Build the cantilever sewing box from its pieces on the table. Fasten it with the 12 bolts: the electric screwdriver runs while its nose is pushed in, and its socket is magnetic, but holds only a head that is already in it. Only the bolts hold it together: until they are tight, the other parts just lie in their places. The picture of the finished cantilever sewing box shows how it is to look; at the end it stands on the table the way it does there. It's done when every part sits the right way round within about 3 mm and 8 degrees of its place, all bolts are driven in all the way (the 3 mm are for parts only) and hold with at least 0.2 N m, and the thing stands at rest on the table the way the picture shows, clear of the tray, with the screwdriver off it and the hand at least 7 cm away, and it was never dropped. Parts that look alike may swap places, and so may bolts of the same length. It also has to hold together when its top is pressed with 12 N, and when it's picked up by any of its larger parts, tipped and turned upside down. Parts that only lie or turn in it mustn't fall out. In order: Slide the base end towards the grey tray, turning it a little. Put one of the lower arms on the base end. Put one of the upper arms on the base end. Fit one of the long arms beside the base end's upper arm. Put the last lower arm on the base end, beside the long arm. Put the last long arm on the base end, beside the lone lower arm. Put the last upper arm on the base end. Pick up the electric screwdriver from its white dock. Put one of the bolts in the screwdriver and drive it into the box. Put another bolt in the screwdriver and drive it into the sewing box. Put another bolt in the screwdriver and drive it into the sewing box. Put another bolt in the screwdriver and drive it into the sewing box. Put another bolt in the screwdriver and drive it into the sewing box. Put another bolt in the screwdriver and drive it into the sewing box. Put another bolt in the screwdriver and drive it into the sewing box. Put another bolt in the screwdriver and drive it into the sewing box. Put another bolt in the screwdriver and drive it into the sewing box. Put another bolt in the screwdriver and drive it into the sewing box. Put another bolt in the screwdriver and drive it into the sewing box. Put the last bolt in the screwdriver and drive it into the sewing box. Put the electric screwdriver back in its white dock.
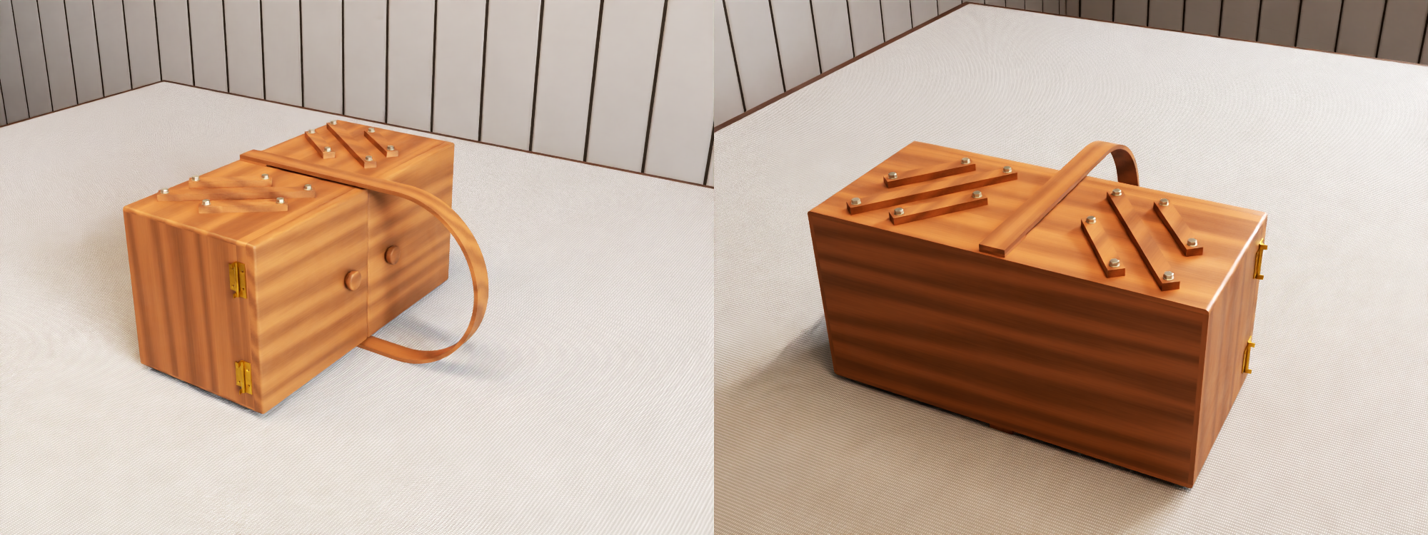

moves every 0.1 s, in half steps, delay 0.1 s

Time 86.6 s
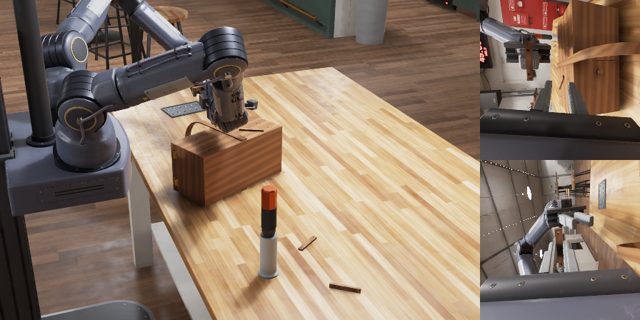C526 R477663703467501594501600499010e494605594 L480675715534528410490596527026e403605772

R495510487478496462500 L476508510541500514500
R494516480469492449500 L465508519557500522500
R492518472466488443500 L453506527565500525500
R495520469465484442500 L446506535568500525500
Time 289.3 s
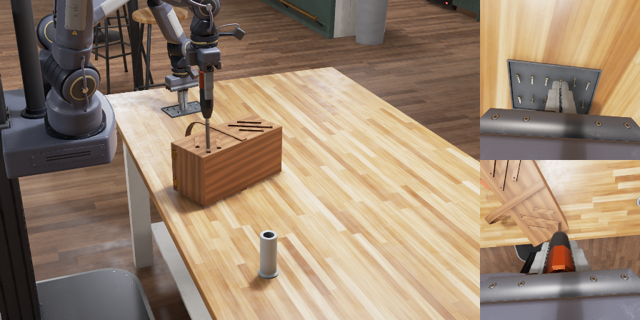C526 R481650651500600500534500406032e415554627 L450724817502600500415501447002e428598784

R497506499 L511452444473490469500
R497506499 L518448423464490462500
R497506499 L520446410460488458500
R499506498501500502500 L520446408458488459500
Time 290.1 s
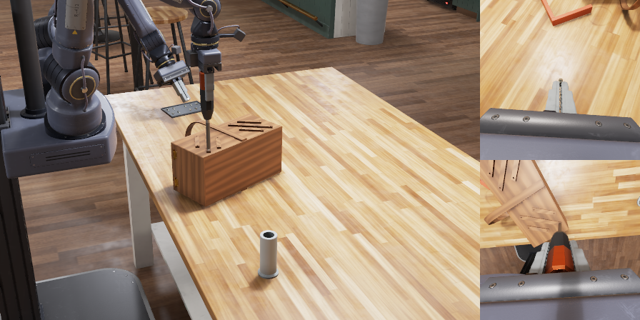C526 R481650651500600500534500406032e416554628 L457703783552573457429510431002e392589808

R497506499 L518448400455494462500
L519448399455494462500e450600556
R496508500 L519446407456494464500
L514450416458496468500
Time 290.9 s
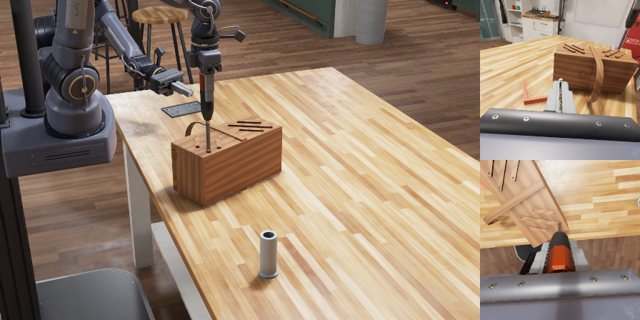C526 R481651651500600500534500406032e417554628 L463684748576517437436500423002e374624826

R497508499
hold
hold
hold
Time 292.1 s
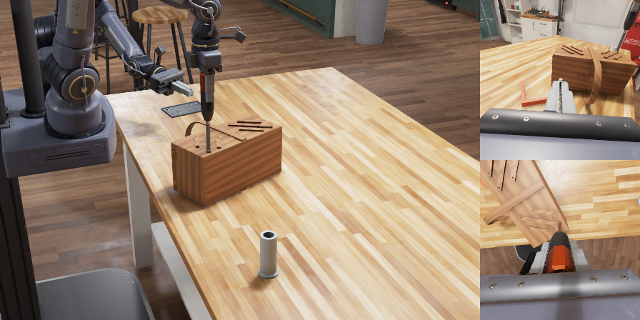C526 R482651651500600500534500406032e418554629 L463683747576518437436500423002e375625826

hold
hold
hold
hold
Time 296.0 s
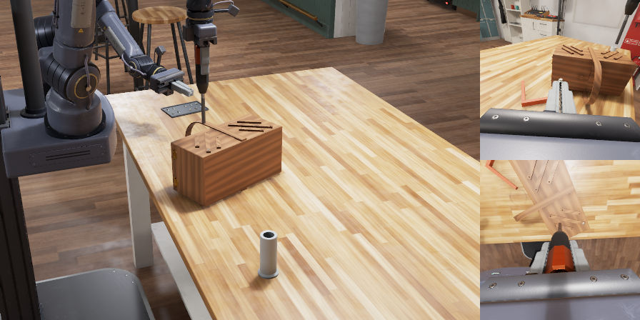C526 R477640674500600499538500407032e417553631 L463683747576518437436500423002e375624826

R479486602e517498554
R479488597500502500500
R477490598
R478492595
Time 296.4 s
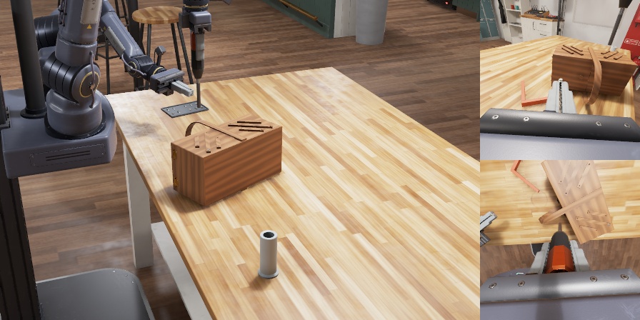C526 R472638697500600500536500407032e421553642 L463683747576518437436500423002e374625826

R479492593502502499500
R480492594
R479492597 L498498496
R478494600500502500500
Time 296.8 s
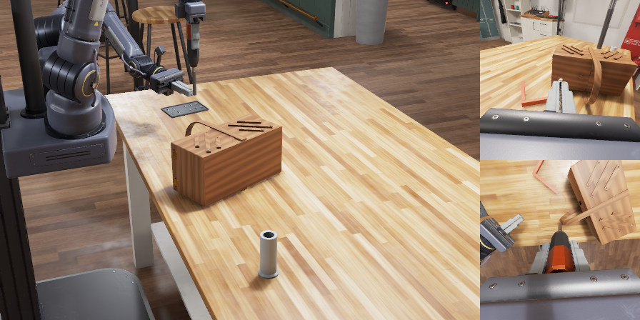C526 R468636718500600500535500406032e424554655 L463683747576518437436500423002e374625826

R479498597
R481502584
R485506567
R489506544
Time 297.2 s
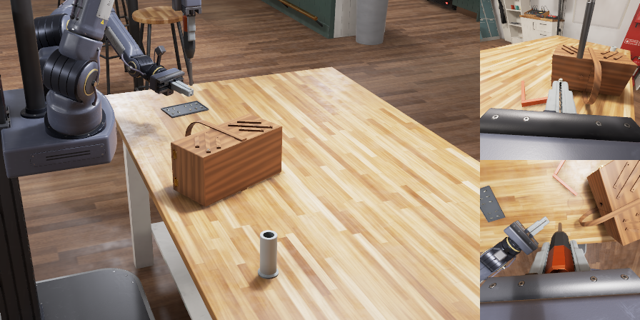C526 R464637739500600500535500406032e426558671 L463683747576518437436500423002e374625826

R494506523
R498502513
R497500511
R497500511
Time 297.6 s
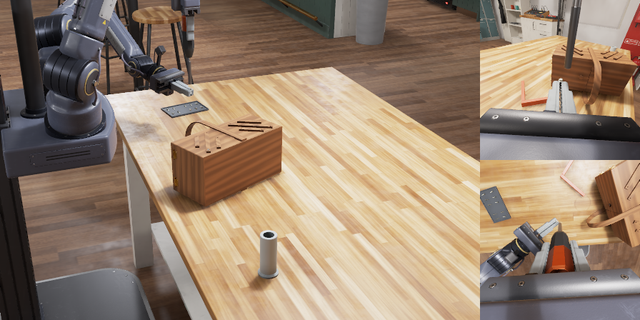C526 R463639745500600500535500406032e427560677 L463683747576518437436500423002e374625826

R497500511
hold
hold
R498496496
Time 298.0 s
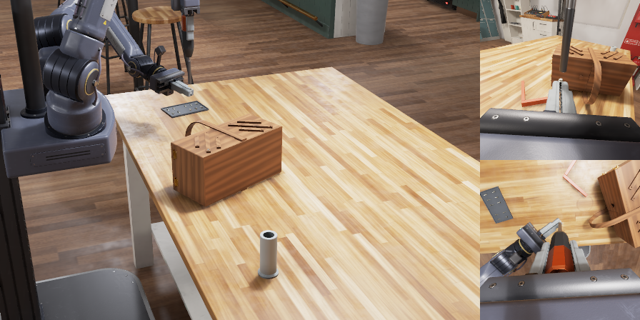C526 R463639747500600500535500406032e427561679 L463683747576518437436500423002e374625826

hold
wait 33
L496494497
L496488497
L496484497
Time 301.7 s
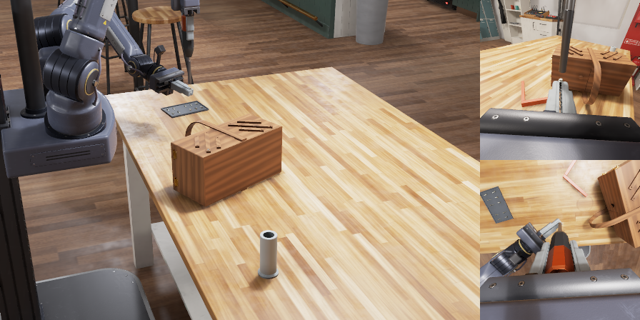C526 R463639747500600500535500406032e427561679 L463683747576518437436500423002e374624826

L496484497
L496486497
L498490496
L499492498
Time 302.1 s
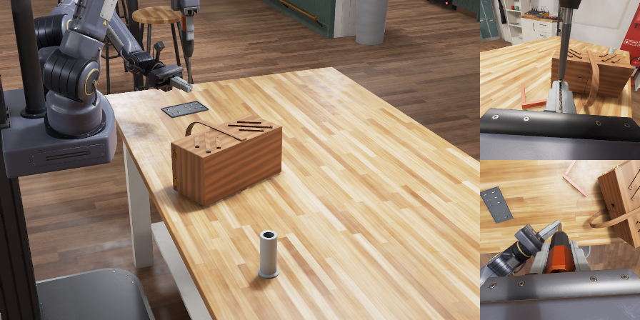C526 R463639747500600500535500406032e427561679 L462680747576518437436500423002e373621826

L499492498
hold
hold
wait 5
R498498496502498499500
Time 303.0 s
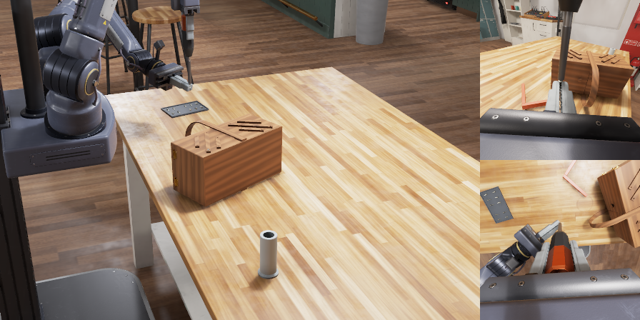C526 R463639747500600500535500406032e427561679 L462679747575518437436500423002e373620825

R498500496502486499500
R498500496500472500500
R499498498500466500500
R499498498500466500500
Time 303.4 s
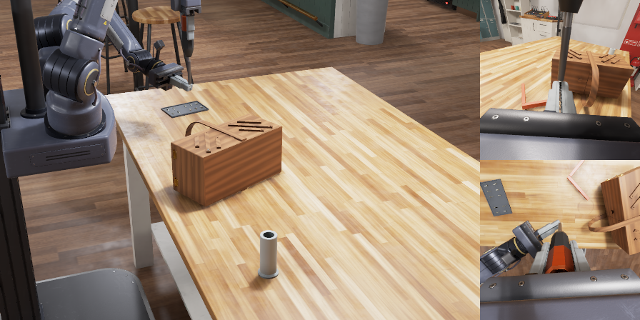C526 R462639747500600501548500412032e428561679 L462679747575518437436500423002e373620825

R499498498500466500500
R498498496500466500500
R498496496500464500500
R498498496500464500500
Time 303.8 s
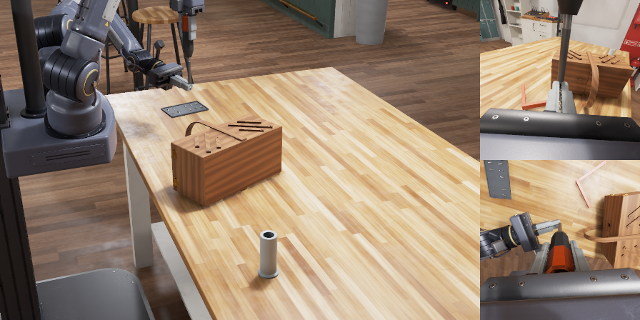C526 R462639747500600500569500428032e430562678 L462679747576518437436500423001e373620825

R499498498500466500500
R499498498500466500500
R498498496500466500500
R498498496502466499500
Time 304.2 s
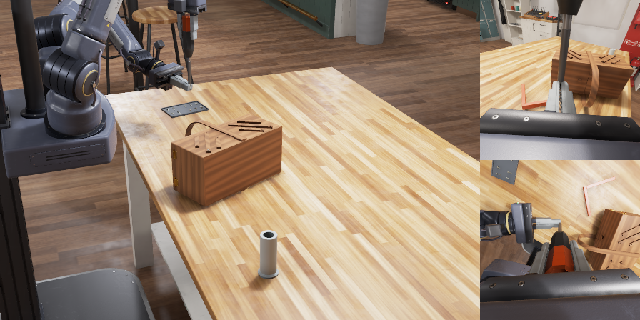C526 R462639747499600500586500449032e432562677 L462679747576518437436500423002e373620825

R498498496500466500500
R499498498500468500500
R499498498500490500500
R498498496500510500500
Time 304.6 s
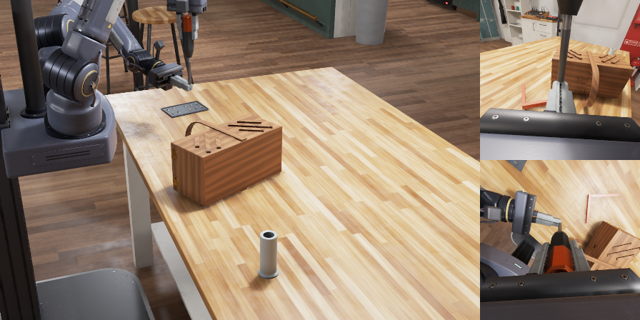C526 R462639747499600500596501470032e433563676 L462679747576518437436500423001e373620825

R496498497501512497500
hold
hold
hold
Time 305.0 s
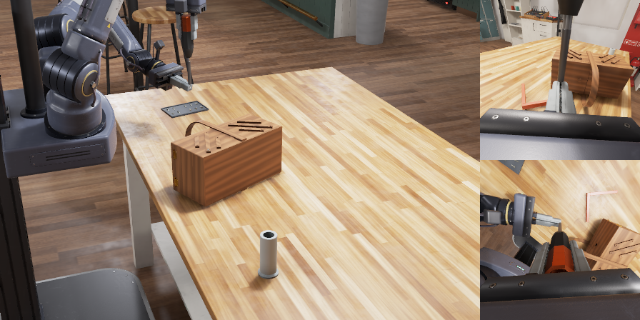C526 R462639747500600500593500464032e432562676 L462679747576518437436500423001e373620825

hold
R500498496500500500500
hold
hold
hold
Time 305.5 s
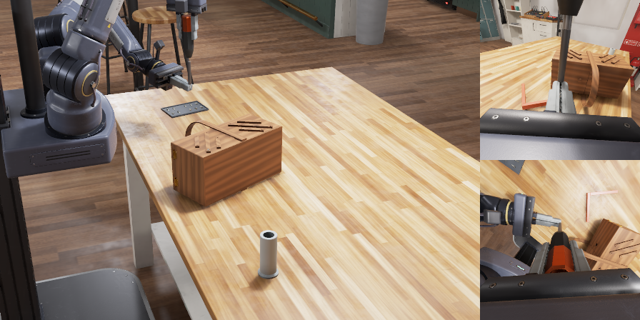C526 R462640747500600500593500464032e433563676 L462679747576518437436500423001e373620825

R499498498
L498498496500500500514
L498498496500500500510
R498498496
hold
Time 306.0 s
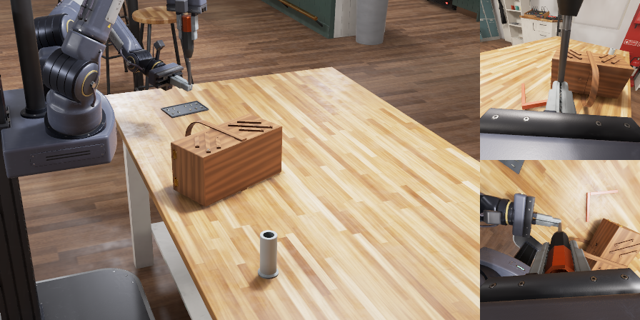C526 R462640747500600500593500464032e433563677 L462679747576518437436500423003e373620825

hold
hold
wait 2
L499500498
L499506498
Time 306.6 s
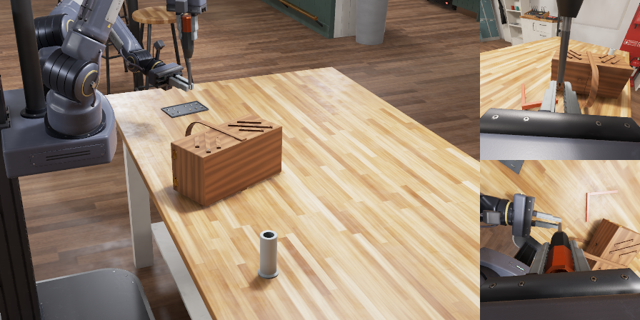C526 R462640747500600500593500464032e433563677 L462679747575518437436500423011e373620825

L499514498
L499520498
L498520496
L498512496
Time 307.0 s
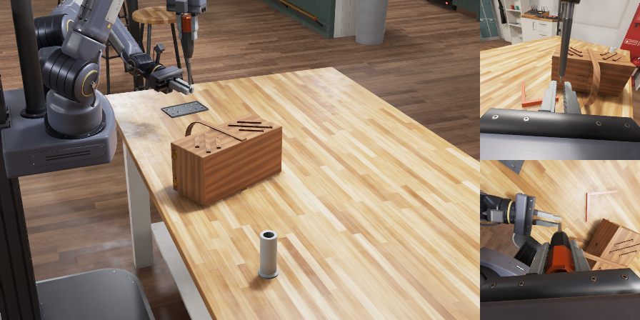C526 R462640747500600500593500464032e433563677 L462683747575518437436500423011e374623826

hold
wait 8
R500496496 L499500498502500499500
R501496486500508500500 L497504504509500504500
R506498472500518500500 L497510515518502513500
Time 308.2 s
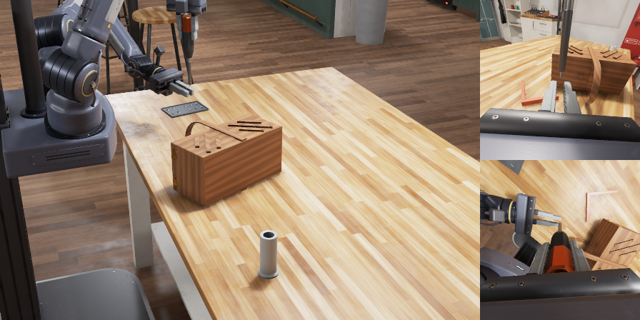C526 R462640747500600500593500464032e433563677 L462684747575519437436500423011e374624826

R513498448500526500500 L495520534531504520500
R519498424500532500500 L491532557540506524500
R521498407500536500500 L491540577544506529500
R522500400500536500500 L491544591546508532500
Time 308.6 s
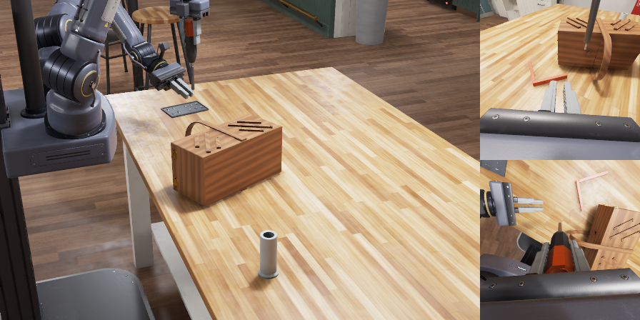C526 R466640735500600500583500445032e431559669 L461689757568545442433508427011e377608822

R524502399500536500500 L491546595546510532500
R524500399500534500500 L490544593544510531500
R522498405500532500500 L488544592542510532500
R521498407500534500500 L489544594540512533500
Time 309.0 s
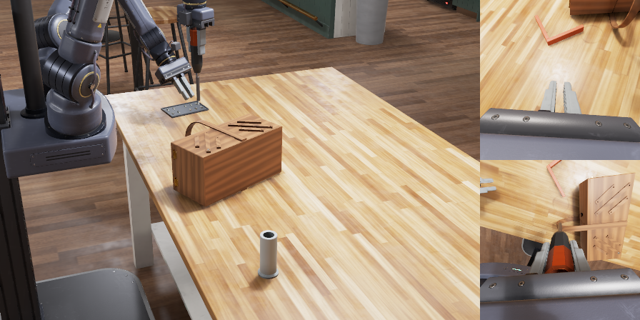C526 R472641713500600500566500425032e428556654 L459699779551576459425515435011e390587808

R524502404500534500500 L489544599539514536500
R525506406500534500500 L485544596539516536500
R521504407500532500500 L482544595540516538500
R517502416500526500500 L480544590538516539500
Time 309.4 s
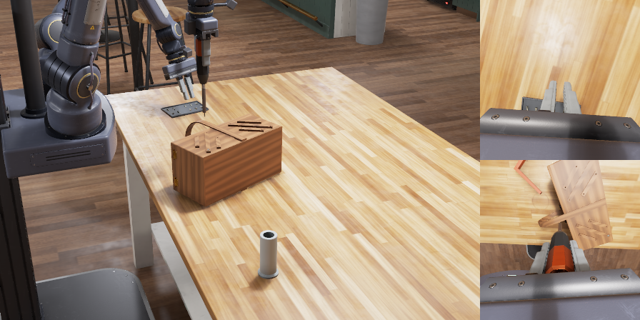C526 R477642692500600501544501410032e425554643 L457708801525595480415512448011e408583793

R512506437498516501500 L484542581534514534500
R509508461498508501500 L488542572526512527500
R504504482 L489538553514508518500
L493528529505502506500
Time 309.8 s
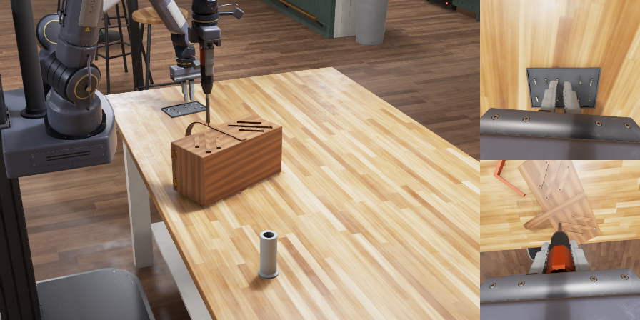C526 R480644680500600500534500406032e423554637 L455717818502600500409502458011e425593783

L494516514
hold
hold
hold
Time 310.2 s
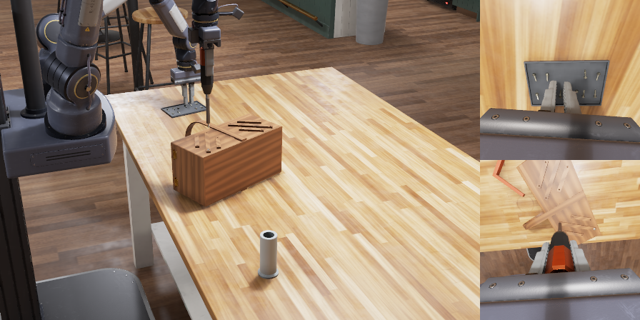C526 R480644680500600500534500406032e422554637 L454720821501600501409501458011e427597784

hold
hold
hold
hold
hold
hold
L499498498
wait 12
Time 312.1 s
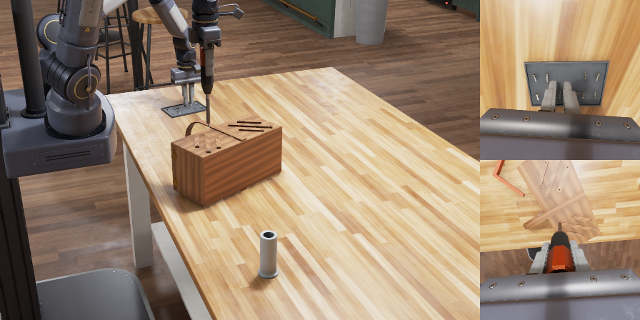C526 R480644680500600500534500406032e422554637 L454720821501600501409501458011e427597784

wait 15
R497498499 L500496500
R494502497 L510488506500498500500
R491504496 L519486510500496500500
R491504496 L521500509500496500500
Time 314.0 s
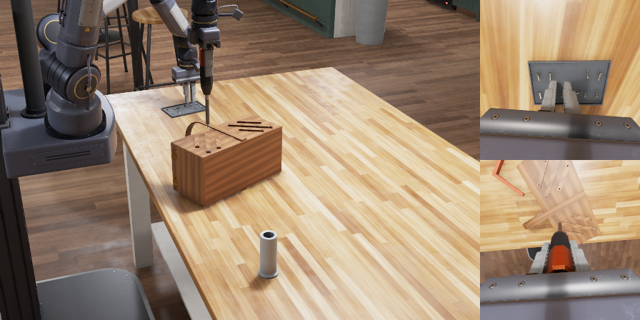C526 R479645680500600500534500406032e422554637 L456718822501600501410501457011e427597783

R491504496 L516512509
R494502497 L508510507500498500500
R497500499
R497500499
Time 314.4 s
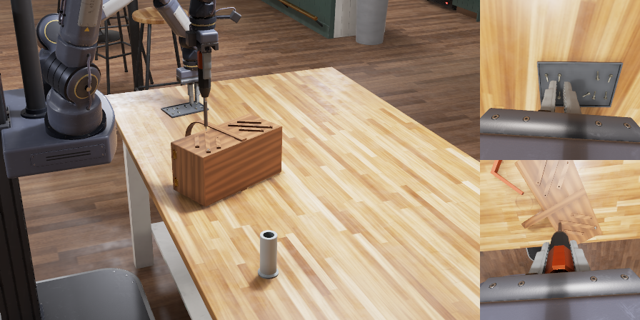C526 R478646680500600500534500406032e422554636 L459720824500600501410501456011e429600784

R497502499
L499498498
hold
hold
hold
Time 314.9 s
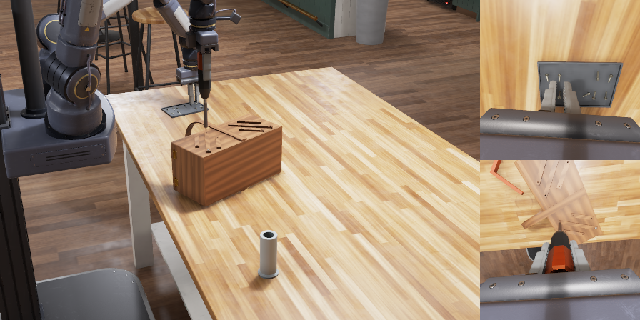C526 R478647680500600500534500406032e422554637 L459720823501600501410501456011e429600784

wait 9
L499502498
R498496496 L500508500
R498498496 L498514501
R499500498 L498512501
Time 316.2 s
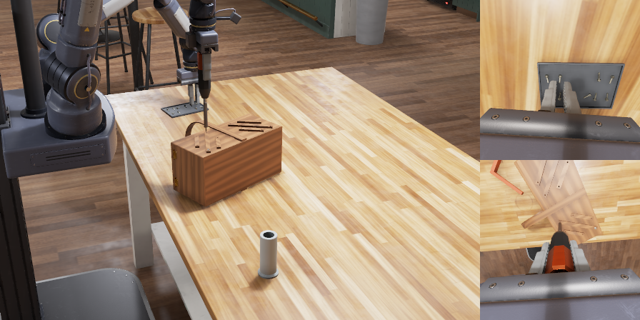C526 R478647680500600500534500406032e422554637 L459721824501600501410501456011e429601784

R500502500 L498510501
R500502500 L498506501
R497502499 L499504498
R496502497 L499504498
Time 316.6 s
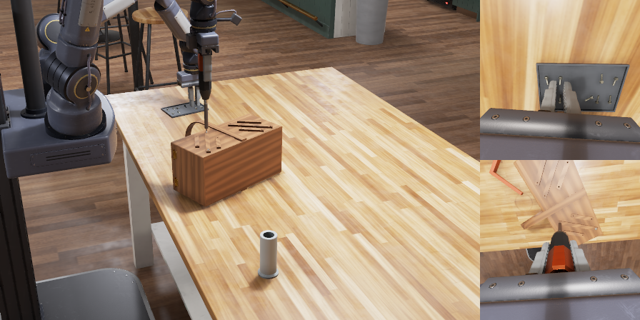C526 R479648680500600500534500406032e423554637 L459724824501600501410501456011e430603785

R497502499 L500504500
R497500499 L500504500
R497500499 L500504500
R497502499 L497504499
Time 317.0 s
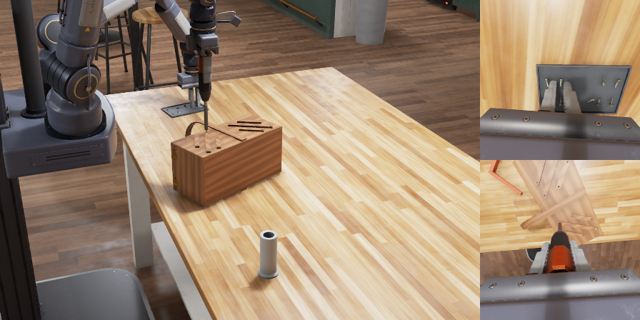C526 R479649680500600500534500406032e423554637 L460725824500600501410501456011e430604785

L497504499
L499504498
L499502498
R497498499
hold
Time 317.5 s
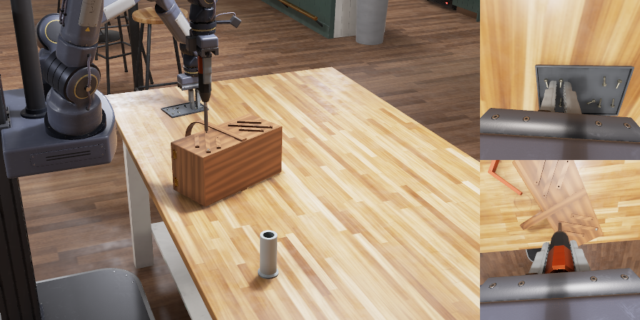C526 R478650680500600500534500406032e423554637 L459726824501600501410501456011e430605785

hold
hold
hold
hold
hold
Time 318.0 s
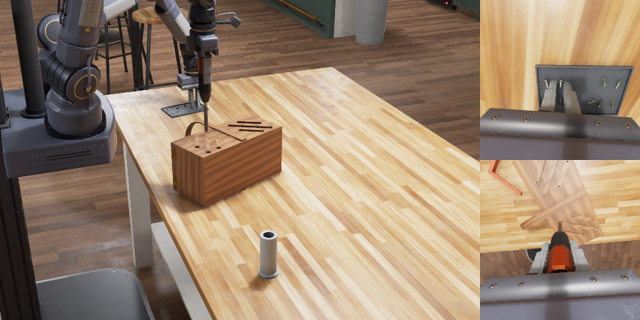C526 R478650680500600500534500406032e423554638 L460726824500600501410501456011e430605785

hold
L499502498500500500489
R497500499
R497502499
R497506499
R499508498
R499506498
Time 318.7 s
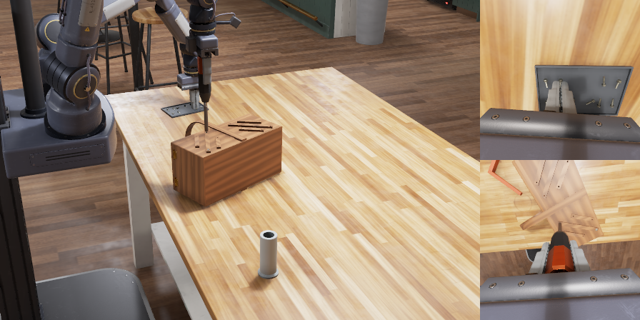C526 R478650680500600500534500406032e423554638 L459726824500600501410501456002e430605785

R497506499
R497506499
R497506499 L499498498
R499506498 L500486496499500498500
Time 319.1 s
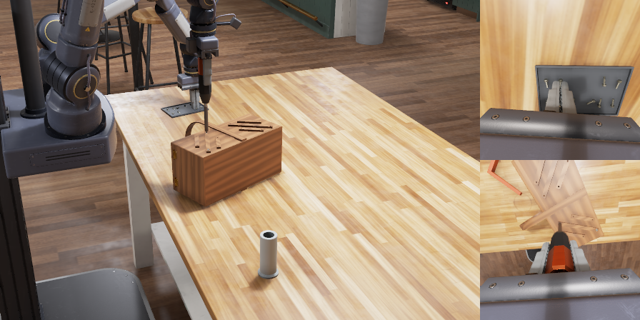C526 R479651680500600500534500406032e424554638 L460726824500600501410501456002e430605785

L500470487495498494500
R496506497 L501456463484492482500
R496506497 L503452437473488469500
L505448416464486462500
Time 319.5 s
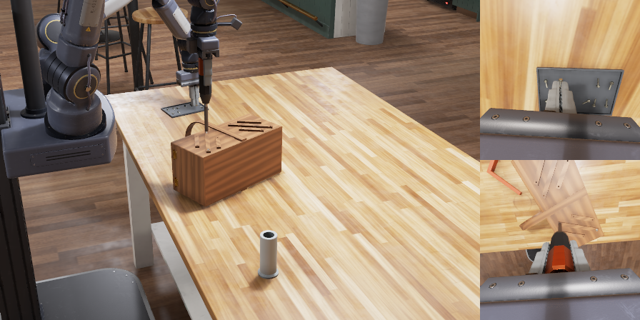C526 R479651680500600500534500406032e424554638 L460721820507600496412504453002e426599787

R499508498 L507446401459484461500
L508446399457484462500
L508446399457486462500
R496508497 L505448398458488463500
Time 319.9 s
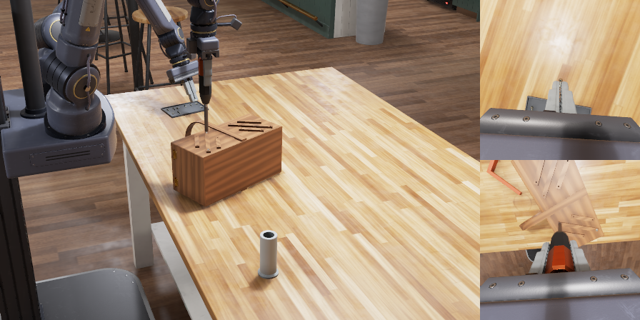C526 R479651680500600500534500406032e424554638 L461710800536589471421513441002e407589800

L502448397457490466500
R496510497 L505446398455490465500
L506446400455490465500
L507450401453492466500
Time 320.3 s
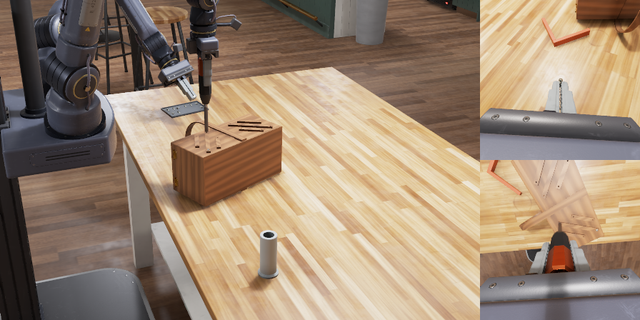C526 R479651680500600500534500406032e424554638 L462699777559563450429512430002e388595813

L504452401453492466500e458600549
L503452408456494469500
L500454419465496476500
L498464440479498486500
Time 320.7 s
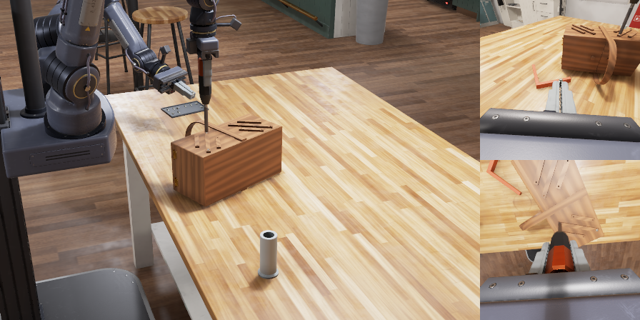C526 R479651680500600500534500406032e424554638 L464689756574528438435503424002e379615823

L496476462e492528506
Re503502501 L496488480
hold
hold
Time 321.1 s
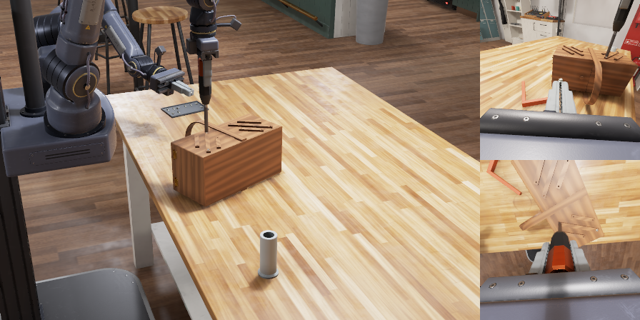C526 R479651680500600500534500406032e424554639 L463684747576517437436500423002e377623825

hold
hold
L499500498
hold
